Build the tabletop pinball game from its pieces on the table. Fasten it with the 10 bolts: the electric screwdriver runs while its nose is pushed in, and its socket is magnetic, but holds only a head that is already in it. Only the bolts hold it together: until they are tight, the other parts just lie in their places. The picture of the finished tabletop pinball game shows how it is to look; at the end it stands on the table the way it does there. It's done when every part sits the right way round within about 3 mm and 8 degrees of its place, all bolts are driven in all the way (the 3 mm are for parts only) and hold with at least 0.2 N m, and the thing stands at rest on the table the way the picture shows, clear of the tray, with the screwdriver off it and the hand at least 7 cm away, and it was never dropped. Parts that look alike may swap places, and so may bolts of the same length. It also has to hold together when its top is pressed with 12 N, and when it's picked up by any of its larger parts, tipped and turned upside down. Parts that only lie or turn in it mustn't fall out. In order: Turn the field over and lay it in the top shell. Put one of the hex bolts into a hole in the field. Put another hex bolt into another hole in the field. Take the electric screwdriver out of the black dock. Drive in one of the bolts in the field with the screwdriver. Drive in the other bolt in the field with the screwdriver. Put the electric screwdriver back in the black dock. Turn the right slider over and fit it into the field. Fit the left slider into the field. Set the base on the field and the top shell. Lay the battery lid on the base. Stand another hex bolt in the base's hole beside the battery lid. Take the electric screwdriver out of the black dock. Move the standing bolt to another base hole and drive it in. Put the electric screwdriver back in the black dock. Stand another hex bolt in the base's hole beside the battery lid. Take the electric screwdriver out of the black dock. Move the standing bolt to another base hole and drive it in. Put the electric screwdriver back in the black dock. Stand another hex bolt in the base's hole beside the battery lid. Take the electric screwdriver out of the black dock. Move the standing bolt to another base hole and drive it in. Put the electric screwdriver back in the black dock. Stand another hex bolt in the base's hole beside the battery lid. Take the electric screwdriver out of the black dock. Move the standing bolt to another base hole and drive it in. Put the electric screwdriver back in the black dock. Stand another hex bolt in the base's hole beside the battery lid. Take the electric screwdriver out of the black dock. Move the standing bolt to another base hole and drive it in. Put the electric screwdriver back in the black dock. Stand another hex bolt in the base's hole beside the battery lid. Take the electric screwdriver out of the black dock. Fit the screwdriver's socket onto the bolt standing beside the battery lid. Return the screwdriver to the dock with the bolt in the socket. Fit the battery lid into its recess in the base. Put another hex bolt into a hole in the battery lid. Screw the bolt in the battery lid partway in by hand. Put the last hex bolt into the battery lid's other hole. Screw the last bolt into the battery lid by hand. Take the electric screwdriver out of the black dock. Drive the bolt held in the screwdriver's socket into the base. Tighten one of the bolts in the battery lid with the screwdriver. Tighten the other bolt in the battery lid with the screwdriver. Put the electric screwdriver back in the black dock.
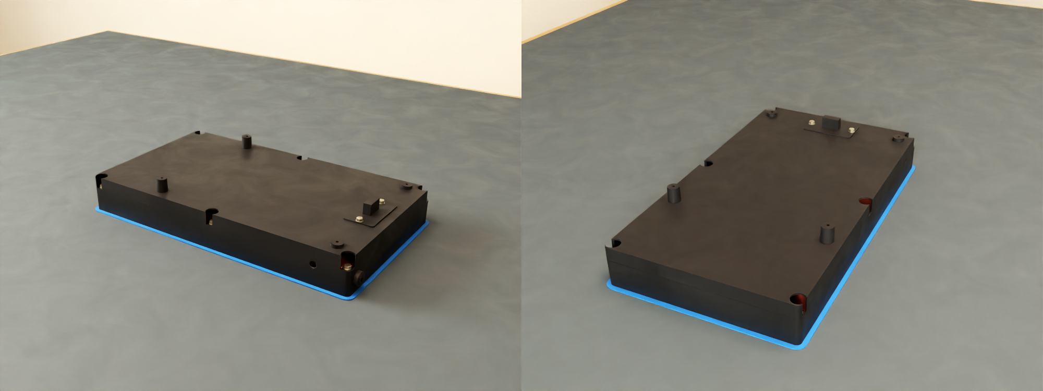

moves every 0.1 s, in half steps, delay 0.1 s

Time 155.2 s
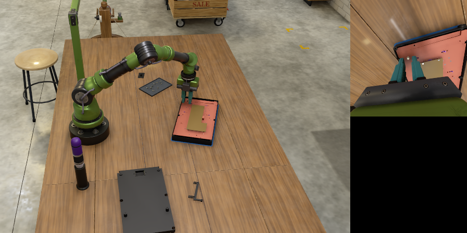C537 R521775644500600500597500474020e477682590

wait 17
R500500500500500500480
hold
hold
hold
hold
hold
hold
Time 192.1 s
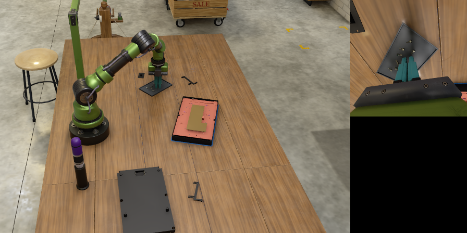C537 R485781684500600500600500502006e473684618

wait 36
R500500500
R503488499e503498490
R509472497502500501500
R528462486508498501500
R546460475517494499500
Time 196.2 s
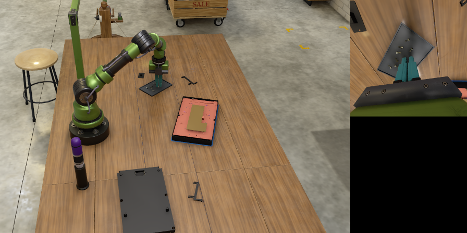C537 R487777683500600502600500502006e473683616

R561464461525494500500
R570466453529492501500
R573470444532492500500e516506394
R573478436532492500500
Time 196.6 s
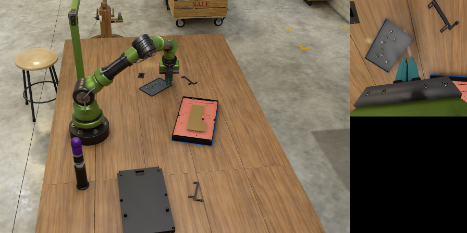C537 R501769674499598521600499508006e475680600

R569484430531492502500
R562488426533490502500
R557490422533490502500e505556386
R554494419532492504500
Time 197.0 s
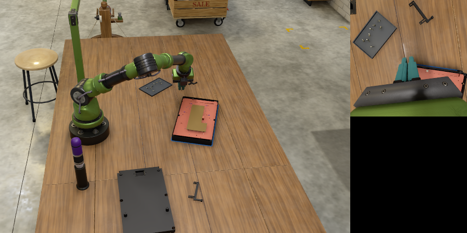C537 R516766658496590544599498514006e478685575

R549496415532492504500
R544496409532492504500
R537494407532492504500e484576419
R530492407532492506500
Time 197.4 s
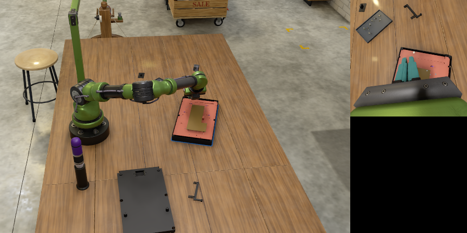C537 R526765639490576564598497519006e477700553

R525494405532492506500
R519496403532492506500
R513498401531492508500e485562468
R507500401530490510500
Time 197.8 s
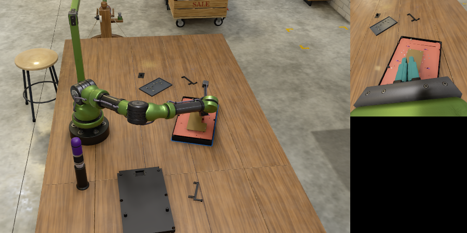C537 R531763618483558580597497523006e472714541

R498500403530492510500
R491500405530492510500
R488500414527492509500
R486504428523494507500e500536500
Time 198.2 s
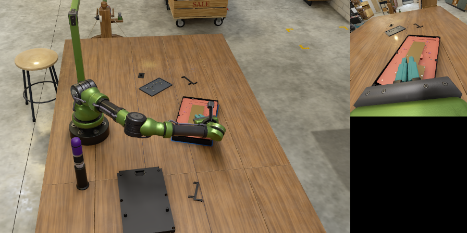C537 R531763596474536590596498528006e470725537

R486514447517494506500
R488522465511496506500
R495526484
R499524496500498500500
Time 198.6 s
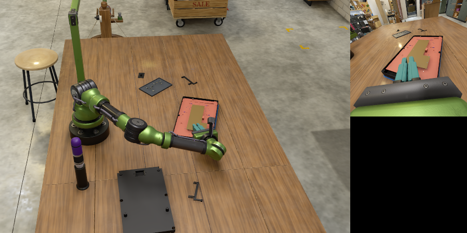C537 R528766585471524593595498531006e470732537

R500514500
hold
hold
hold
hold
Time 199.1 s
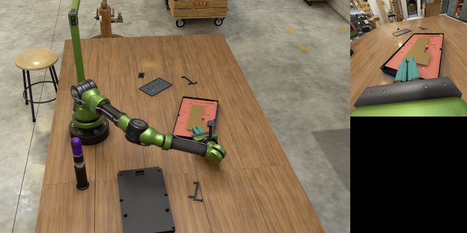C537 R528769585470524592595498531006e471734538

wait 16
R500504500
R500508500
R499512502
R499516502
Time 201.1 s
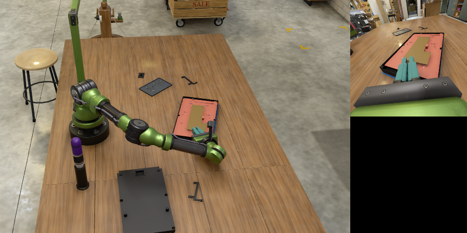C537 R528770585470524592595498531006e471734538

R500514500
R500508500
hold
R500502500
hold
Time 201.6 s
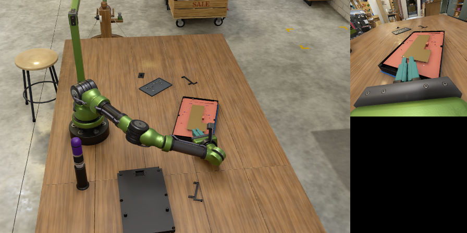C537 R528772585470524592595498531006e471736539

hold
R500502500500500500500
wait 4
R500502500500500500515
R500502500500500500514
hold
hold
hold
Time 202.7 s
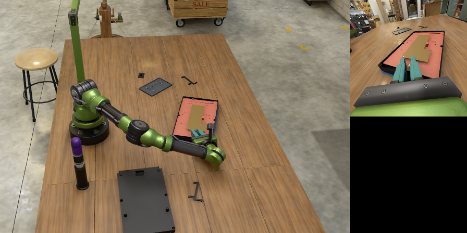C537 R528772585470524592595498532020e472736539

hold
R500500500498500499500
R500500500487492496500
R500500500474482489500
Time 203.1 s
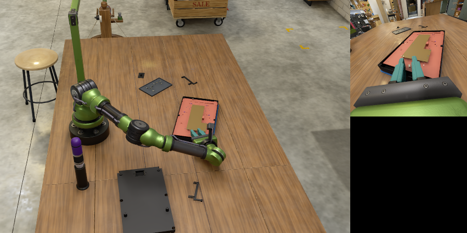C537 R528773585469526592595498532020e471736539

R500500500470476484500
R499502497468474483500
R499502497470472484500
R500500500472470483500
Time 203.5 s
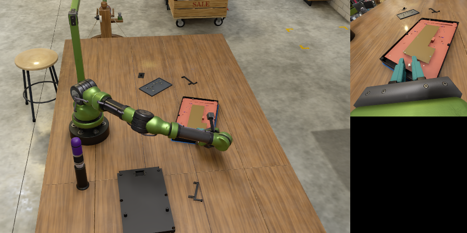C537 R528773585458549576587497549020e476727544

R501502498473468481500e517466526
R501502498475466479500
R501502498478464478500
R501502496478464478500
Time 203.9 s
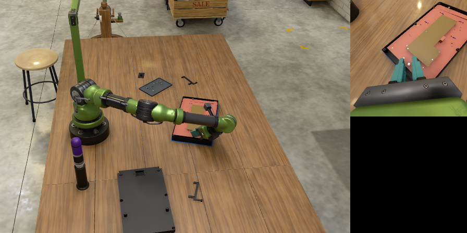C537 R528773585451569553571496570020e480719550

R501504496480462479500
R503504497484460478500
R503502497487460477500
R503502499488458477500e495474503
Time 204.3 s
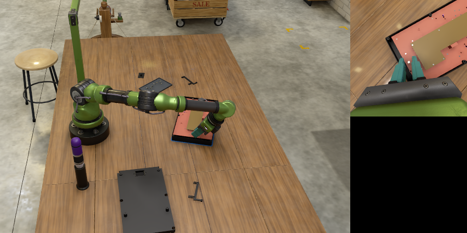C537 R529774584453583528547497588020e481711554

R504502501491456476500
R504502501493454477500
R504502501495452477500
R502502501497450478500e488480492
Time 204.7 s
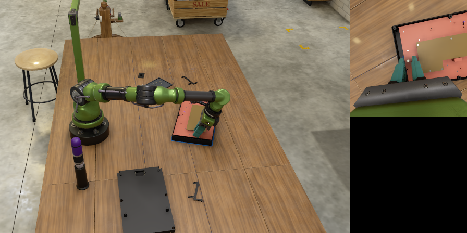C537 R530774584462592507514498599020e479705555

R503502499499450479500
R504502501500448479500
R503500503504446480500
R501498504506444483500e481488479
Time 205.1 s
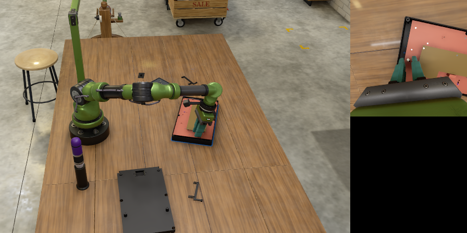C537 R530775584478597495474499597020e476700553

R501498504505442485500
R501500504507440485500
R499502504510440489500e481500475
R499502504509438490500
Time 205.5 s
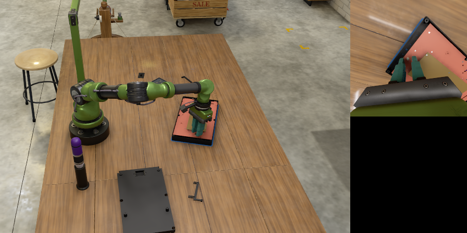C537 R530775585492599493434500575020e472698549

R499504504509436490500
R497504503511436493500e483508475
R497502501508456496500
R500500500503482499500
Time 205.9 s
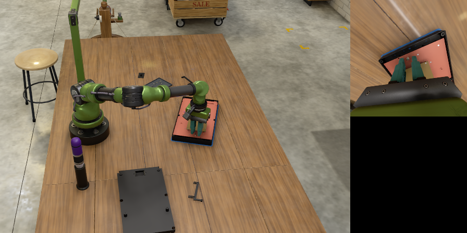C537 R530775586500600499407500538020e468699543

hold
hold
hold
hold
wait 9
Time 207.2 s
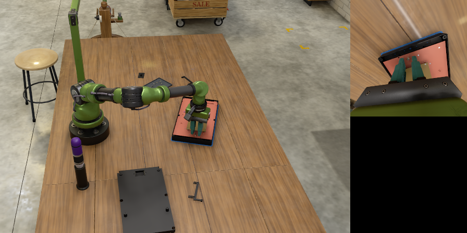C537 R530775586500600500406501534020e468699543

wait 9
R500500500500500500480
hold
hold
hold
hold
hold
hold
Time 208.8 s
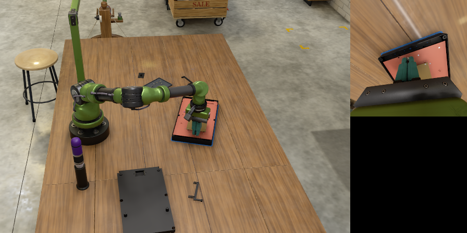C537 R530775586500600500406501534006e468699543

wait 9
R504496499
R510488495
R518488491
R525496487
R521504488
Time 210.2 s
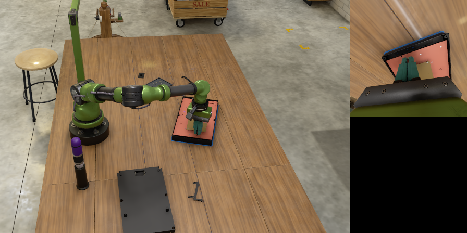C537 R532773585501600499406501534006e468698544

R513508494
R505508497
R503506499
R501506498
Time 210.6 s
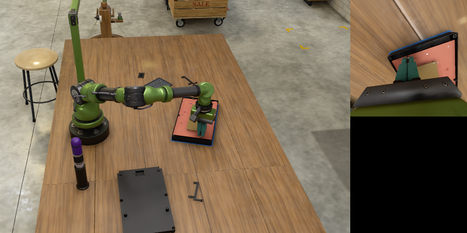C537 R535775583500600500406501534006e470700545

R500506500
hold
hold
hold
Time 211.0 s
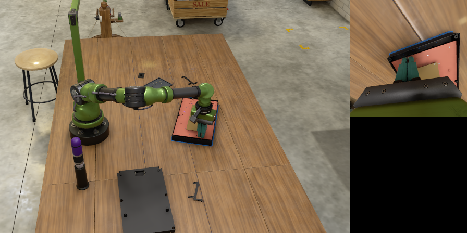C537 R535776583500600499406501534006e470700545

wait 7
R500502500
R500504500
R500504500
R500504500
R499504502
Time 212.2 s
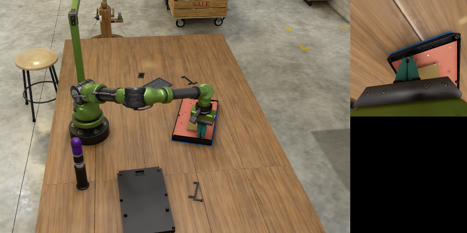C537 R535776583500600499406501534006e470700544

R499504502
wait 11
R499502502502500501514
R499502502502500501507
hold
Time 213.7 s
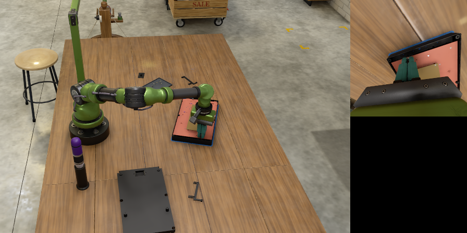C537 R535777583500600499406501534006e470700544

hold
hold
hold
hold
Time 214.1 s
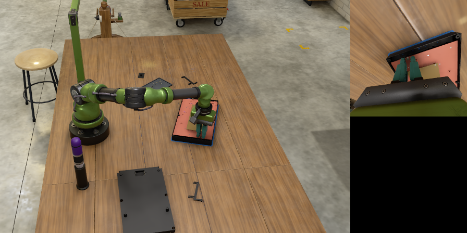C537 R535777583500600500406500534013e470701544

hold
R500498500
R500494500
R500490500500500500505
R501484498
R501482498
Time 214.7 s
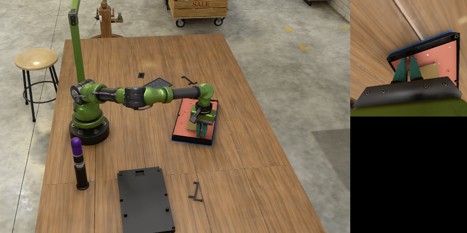C537 R535776583500600500406500534013e470700544

R502480501e496496499
R502482501
R501490498
hold
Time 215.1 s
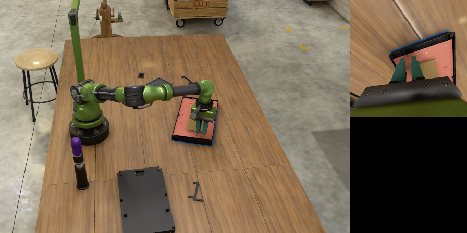C537 R536772583500600500406500534018e469699545

hold
hold
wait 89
R498492499500502500540
R494478494501508498540
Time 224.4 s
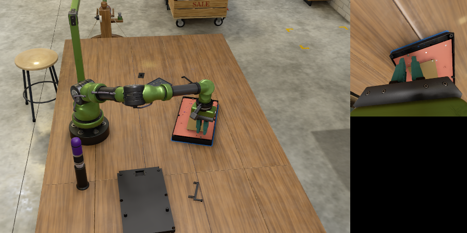C537 R535771583500600500406500534018e469698545

R487462483501516498540
R477448474500526500540
R470442469502532501540
R471442467502534501540
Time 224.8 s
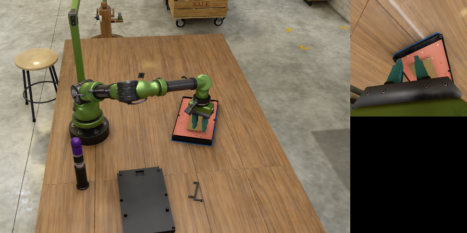C537 R532762579501600500412501548039e464693543

R470446469500532500500e451430516
R466446468500534500500e440386561
R459438457503546499500e431374591
R455432452503554497500e429396595
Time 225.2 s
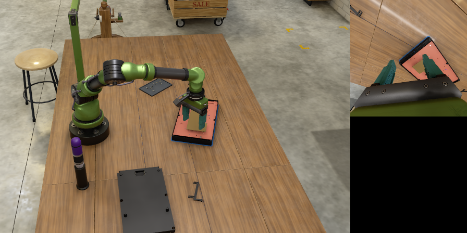C537 R524750571502600501428501570072e453677547

R451438450501558496500
R450448452501558498500
R448460454503558499500e456460570
R448468458503558499500e463468568
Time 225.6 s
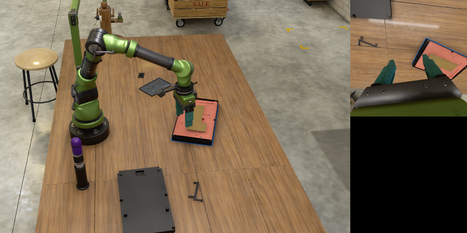C537 R514737560505600500465501594072e438659565

R449476462501558498500
R448484464501560498500e470484547
R449492462501560498500
R452496466498558499500
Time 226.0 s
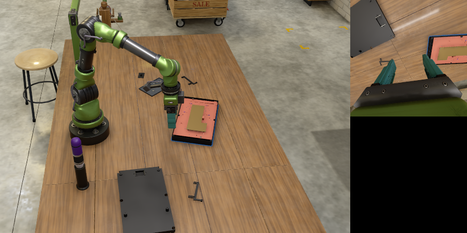C537 R502732551507600499510500599072e430653578

R450500465498558499500
R449502469499558497500
R448502466499558497500
R448502464498558499500
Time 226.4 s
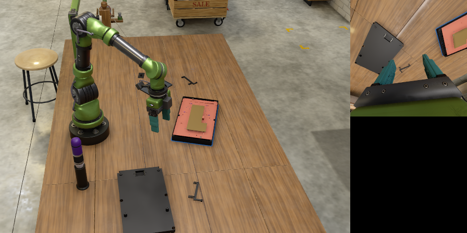C537 R491732544507600495552500585072e424651584

R452500466498558499500
R455498464498558499500
R455500464498558499500
R457500465498560499500
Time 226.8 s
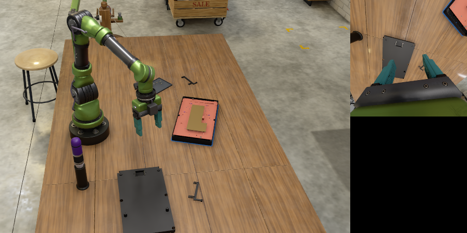C537 R481732536505599491584500554072e420651587

R459498466496560499500
R461498466496558499500
R462500467498558499500
R462502469497558501500
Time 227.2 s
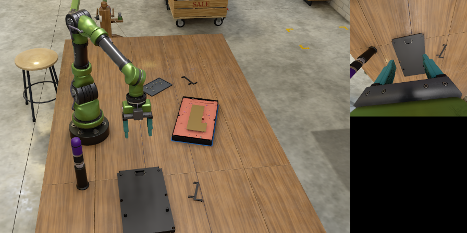C537 R472732528502599487599500512072e418650588

R461502471497558501500
R459500470497560501500
R460498468497560501500
R459496470497558501500
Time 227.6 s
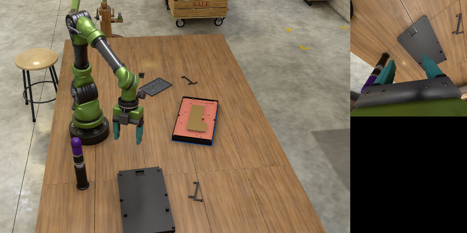C537 R463732521495599487594500467072e419650586

R458492474497558501500
R457490476497558503500
R457488478497558503500
R454484481497558503500
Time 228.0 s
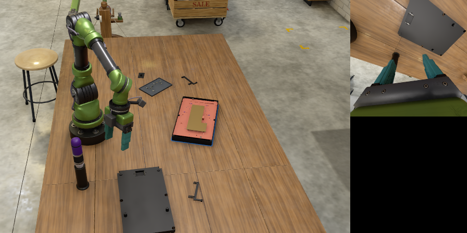C537 R454730516488599489571500429072e419651584

R452484485499558502500
R453484489499558502500
R452482493499558504500
R454482498499556504500
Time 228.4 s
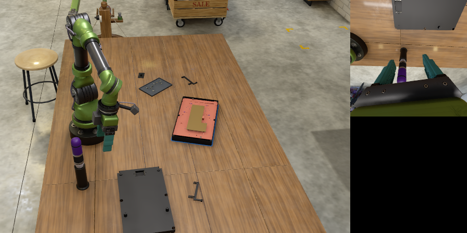C537 R443727512483598494533500406072e419651583

R458484501499550504500
R461488504499542502500
R470492503499534502500
R476500503499524502500
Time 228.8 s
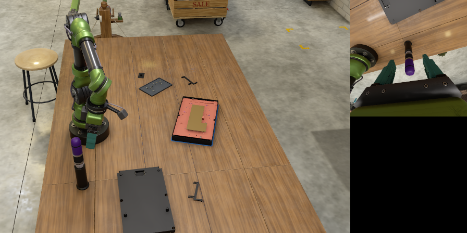C537 R434723513480598501497500400072e418651583

R480510502502514501500
R487512502
R494508500
hold
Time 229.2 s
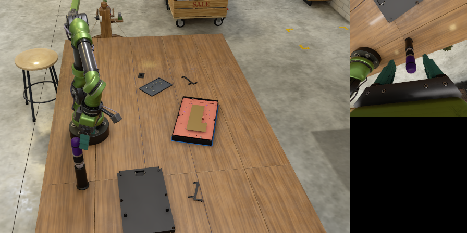C537 R431725513480598503488501401072e418651583

hold
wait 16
R497506501499500502484
R484528503
R472550503
